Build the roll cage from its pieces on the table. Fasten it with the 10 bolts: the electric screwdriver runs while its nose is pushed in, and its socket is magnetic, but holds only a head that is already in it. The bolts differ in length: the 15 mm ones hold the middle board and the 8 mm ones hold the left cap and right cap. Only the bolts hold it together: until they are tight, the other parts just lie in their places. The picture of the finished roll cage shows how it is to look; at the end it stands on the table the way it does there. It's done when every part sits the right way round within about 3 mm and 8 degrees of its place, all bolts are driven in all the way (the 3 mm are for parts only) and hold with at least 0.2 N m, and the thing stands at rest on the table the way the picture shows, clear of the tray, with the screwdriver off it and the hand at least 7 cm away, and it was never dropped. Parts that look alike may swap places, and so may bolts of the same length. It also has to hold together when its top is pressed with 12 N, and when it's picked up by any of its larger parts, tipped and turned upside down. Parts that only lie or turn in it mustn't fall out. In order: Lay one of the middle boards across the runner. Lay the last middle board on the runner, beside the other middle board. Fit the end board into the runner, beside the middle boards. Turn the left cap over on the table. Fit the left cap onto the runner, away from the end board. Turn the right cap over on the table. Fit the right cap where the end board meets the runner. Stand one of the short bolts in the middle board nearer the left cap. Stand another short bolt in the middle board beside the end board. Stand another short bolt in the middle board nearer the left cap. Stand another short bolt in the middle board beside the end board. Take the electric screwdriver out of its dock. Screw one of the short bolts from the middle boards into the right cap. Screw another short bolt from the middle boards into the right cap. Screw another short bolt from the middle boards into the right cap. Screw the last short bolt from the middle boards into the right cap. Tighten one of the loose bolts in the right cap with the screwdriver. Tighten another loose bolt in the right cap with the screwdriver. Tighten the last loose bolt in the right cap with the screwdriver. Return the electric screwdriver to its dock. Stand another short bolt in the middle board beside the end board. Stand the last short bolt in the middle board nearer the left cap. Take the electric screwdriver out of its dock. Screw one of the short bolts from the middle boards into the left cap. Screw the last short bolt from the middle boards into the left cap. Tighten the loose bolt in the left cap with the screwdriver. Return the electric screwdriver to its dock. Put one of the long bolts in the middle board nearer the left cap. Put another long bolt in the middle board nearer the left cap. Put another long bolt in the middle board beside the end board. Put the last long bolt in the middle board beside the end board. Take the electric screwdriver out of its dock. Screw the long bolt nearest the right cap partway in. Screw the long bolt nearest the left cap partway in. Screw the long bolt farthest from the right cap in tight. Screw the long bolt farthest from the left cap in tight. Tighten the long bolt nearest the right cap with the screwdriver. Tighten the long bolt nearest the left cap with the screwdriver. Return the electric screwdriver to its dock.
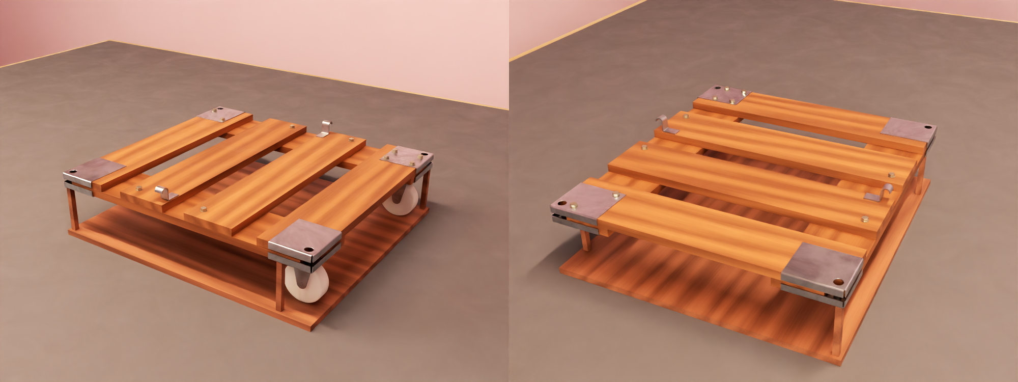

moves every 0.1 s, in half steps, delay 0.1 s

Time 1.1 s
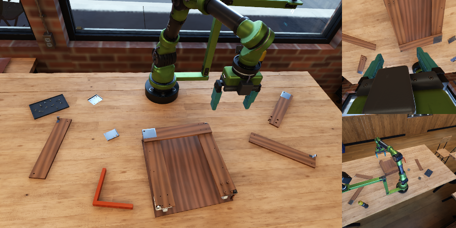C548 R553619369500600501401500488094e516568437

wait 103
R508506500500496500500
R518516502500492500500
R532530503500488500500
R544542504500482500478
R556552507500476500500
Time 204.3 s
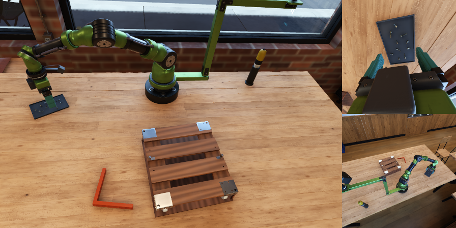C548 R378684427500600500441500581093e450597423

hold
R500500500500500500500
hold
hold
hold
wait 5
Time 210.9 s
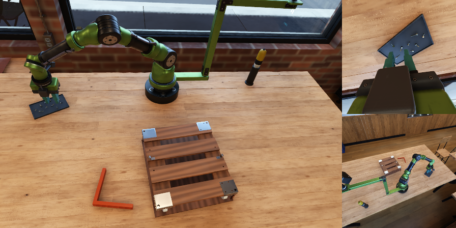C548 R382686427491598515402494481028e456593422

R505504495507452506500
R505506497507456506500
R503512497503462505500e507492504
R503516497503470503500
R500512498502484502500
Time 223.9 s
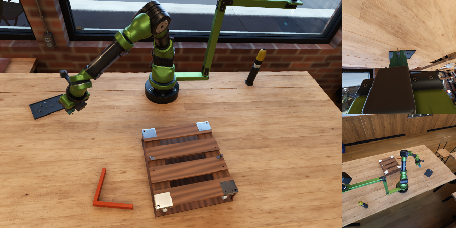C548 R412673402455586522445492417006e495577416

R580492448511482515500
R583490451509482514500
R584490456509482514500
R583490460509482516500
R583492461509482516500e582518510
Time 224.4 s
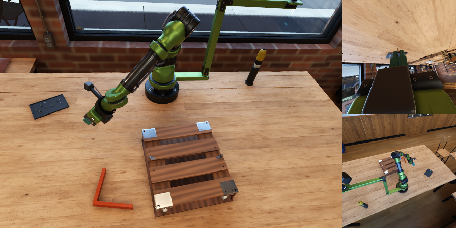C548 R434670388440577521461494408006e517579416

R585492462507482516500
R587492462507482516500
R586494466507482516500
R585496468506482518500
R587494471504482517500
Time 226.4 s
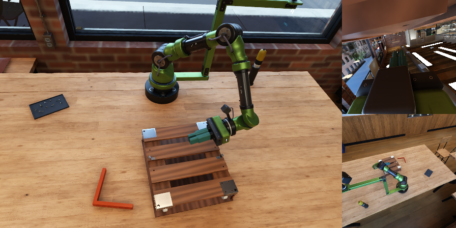C548 R530661366407520470530499405006e557594431

R580502508496482516500e524534501
R573516511494484515500e527540498
R559524509495486513500e524542495
R545530508496490509500e520540492
R527526506497494505500
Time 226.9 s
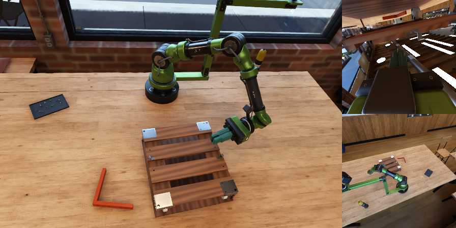C548 R551663368411505455545500411006e564604431

R512516503e504516491
R504508501
hold
hold
hold
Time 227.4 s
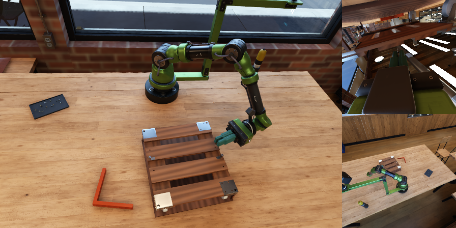C548 R555667369412502453547500412006e566608429

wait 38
R500502500
R500504498e496502491
R500508498
R498508500e494504488
R500508500
R500508500
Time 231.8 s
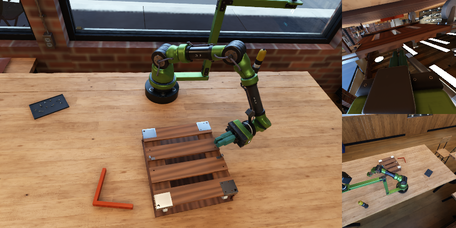C548 R555669369412502453547500412006e565609427

R500506500
R500506500
R500506500
hold
R500502500
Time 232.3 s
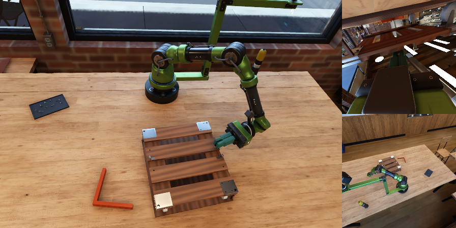C548 R555670369412502453547500412006e565610427

R500502500
hold
hold
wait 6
R500502500
hold
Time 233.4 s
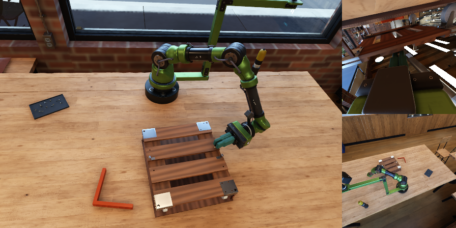C548 R555671369412502453547500412006e565610427

R500504500500500500514
R500502500500500500508
hold
hold
hold
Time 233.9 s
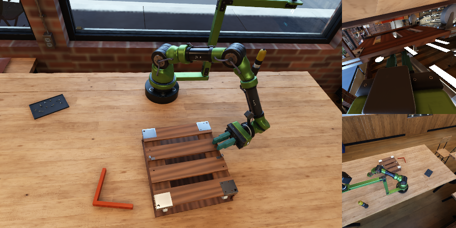C548 R555671369412502453547500412019e565611427

hold
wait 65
R498498500
R496486499502502498500
R493472496503506495500
R484456490505512487500
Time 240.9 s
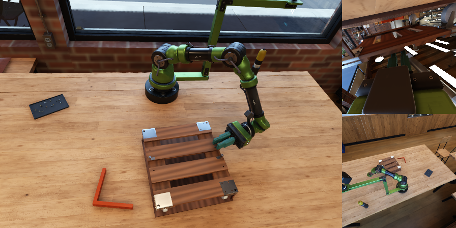C548 R554670369412503453547500412014e565609427

R473448486509520479500
R463450483513528472500
R455460481512534466500
R452478479508538463500
R452494479507540463500e442480456
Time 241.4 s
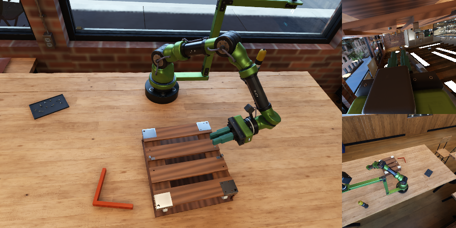C548 R546658365407526474527500404014e554597423

R453506481505540462500
R455510483502542464500
R455512483498542465500
R451512483496542464514
R450510485493544466500
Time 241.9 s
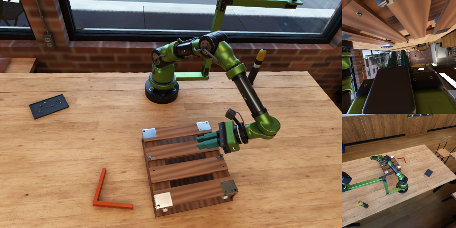C548 R534659360418557509489500401014e539593412

R452508487491544469500
R452508485488546471500
R452510485486546472500
R452510487483546476500
R451510489483548478500
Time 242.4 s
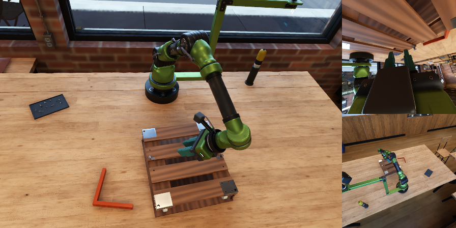C548 R521662356448579532449500414028e522590406

R449508488482548479500
R449506488481550483500
R448506492483550486500
R446506494482550488500
R444508493481550492500
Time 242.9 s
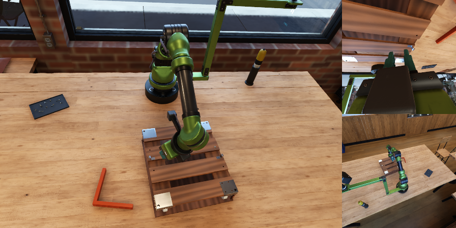C548 R507664353479592534416500446028e508586406

R444508493481552494500
R446508494482554496500
R444506495484554496500
R443504497486552499500
R440504501487552501500
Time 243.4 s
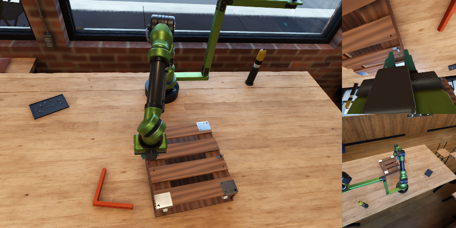C548 R492666351499597524400500493028e498582410

R442502503487554501500
R439504505489554502500
R439502507491554504500
R441502509493554505500
R442504509495556503500
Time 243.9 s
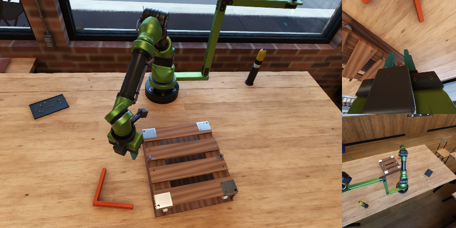C548 R476667352506599512410500543028e493579414

R442506509497556503500
R440508513497554503500e478500505
R439508517497554503500
R440504519498556502500
R442502520500556502500
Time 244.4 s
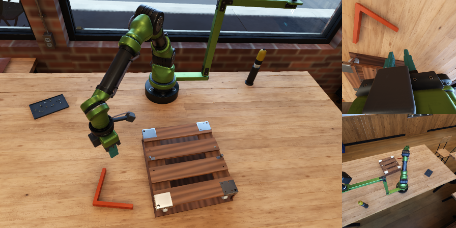C548 R460668355507600505443500582028e488579416

R444504522500554500500
R443504526500554500500
R442504528500556500500
R444504528500556500500
R446506529500554498500
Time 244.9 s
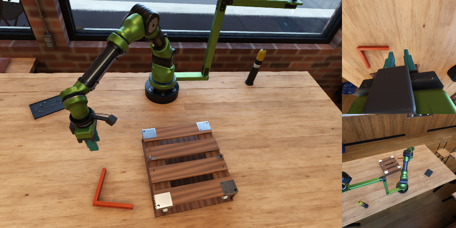C548 R444669362508600501492500600028e484580417

R446506529500554498500
R446504531500556500500
R447504533498556500500
R446504537498554498500
R448504539498554498500
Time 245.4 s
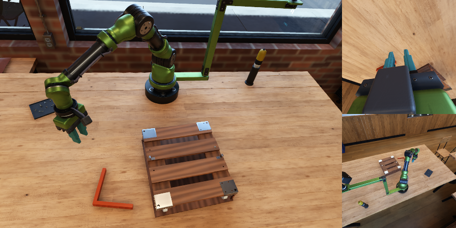C548 R429671370509600496543500590028e479581417

R450504540498556500500
R451504542500556500500
R451504542500554498500
R451506542498554500500
R451506544500556500500
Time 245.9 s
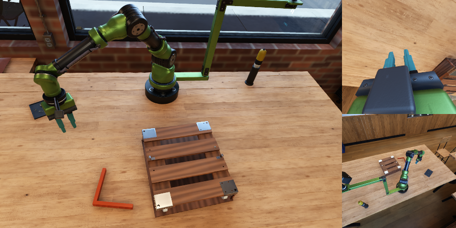C548 R415672381507599491583499556028e475582418

R452506547500556500500
R454506549500554500500
R457506554502554500500
R461504555504556501500
R463504553504556501500
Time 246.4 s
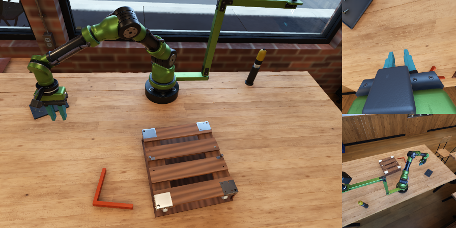C548 R403673394502599489600499508028e471584418

R463504555504554501500
R464504557504554499500
R467504556504556499500
R471506557507554497500
R472516559509554496500
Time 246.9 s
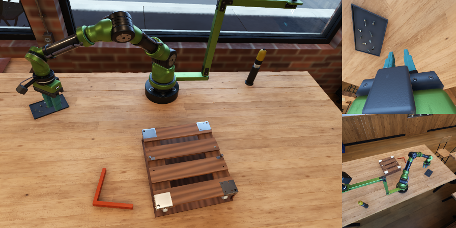C548 R393674409498600493590499456028e467588417

R474528562510554494500
R478540561508552494500
R481548557506546493500
R484548544506536493500
R489542532506528493500
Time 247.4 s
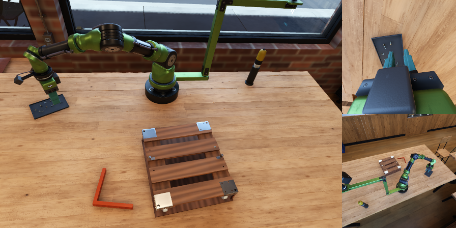C548 R386683425502600501559499419028e457598415

R494530517503516497500
R498518508500506500500
hold
R500502500500500500500
hold
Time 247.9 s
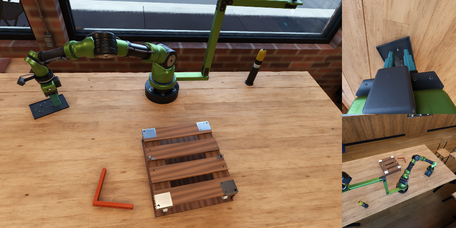C548 R385690430506600502547499412028e452603415

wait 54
R500500500500500500486
R500502500
R498504502502500500500
R498508502503498503500
R498510502503498505500
R498510500503498507500
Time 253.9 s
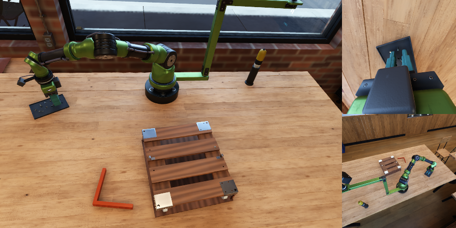C548 R385691430505600504547501412014e452604414

R498510500
R500508500503500505500
R500506500
R500504500
R500502502500498500500
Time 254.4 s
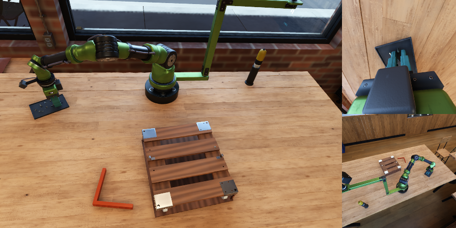C548 R384693430500600506548505412014e454605412

R500502500500498500486
hold
hold
hold
R499502504
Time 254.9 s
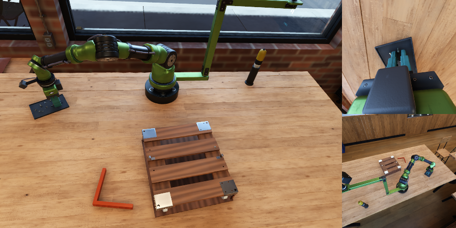C548 R384693430501600505549504413009e454605413

hold
hold
hold
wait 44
R500498498
R505486495500498502500
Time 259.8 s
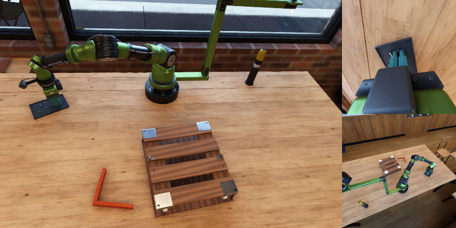C548 R384693430500600506549505413006e454605413

R512472484497492503500
R520456466494482507500
R530450447491472512500
R544456432488466516500
R554470424486460515500
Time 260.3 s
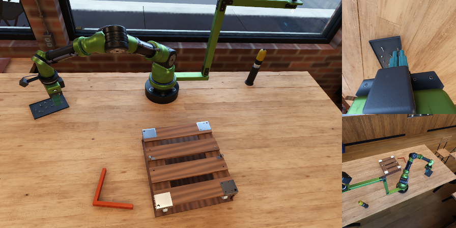C548 R390684421492600500561505421006e462596412

R559480421482458514500
R563486422480456514500
R565488423479456512500
R569488423479456510500
R570488428477456509500
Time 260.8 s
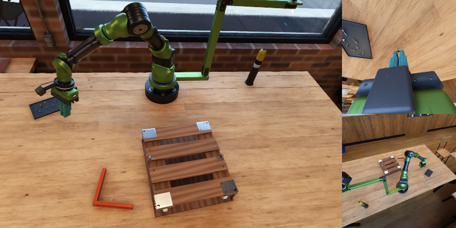C548 R407679400483596478587504451006e479580418

R571488430476454507500
R571486432476454505500
R573486433477456503500
R576488435475456500500
R578488438473456500500
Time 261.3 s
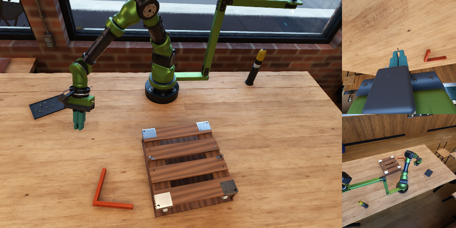C548 R426675381493587452599503490006e484572429

R579486442474456498500
R578484444476454497500
R580486445477454493500
R580488446477454491500
R581488451478456489500
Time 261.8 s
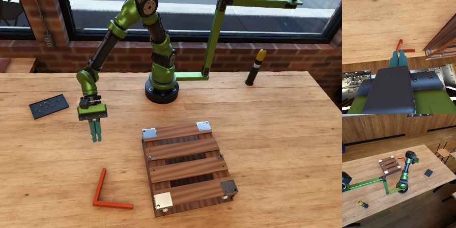C548 R448672366520574436595502531006e482572431

R583490451478456489500
R583490453478456487500
R582490455481456483500
R582488457482456481500
R583488461482456481500
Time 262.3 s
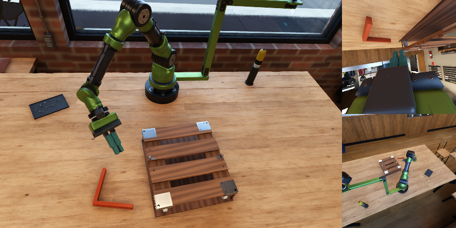C548 R470669353555557438574501567006e478577424

R584486466484456480500
R583488468488456481500
R578494471490458481500
R569502475490462481500
R556508480493470484500
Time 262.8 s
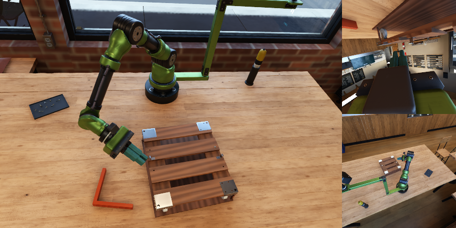C548 R492666344584537461542500591006e473587414

R540510485497480487500
R522508493497488493500
R509506498
hold
hold
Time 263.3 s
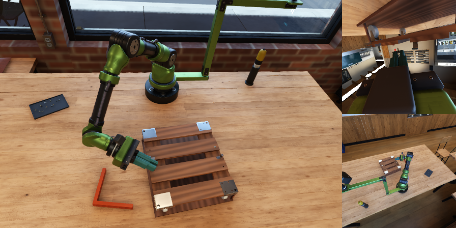C548 R500668341591529472529500596006e470595407

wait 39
R500502500
R500504500
R500506500
R500506500
R500506502
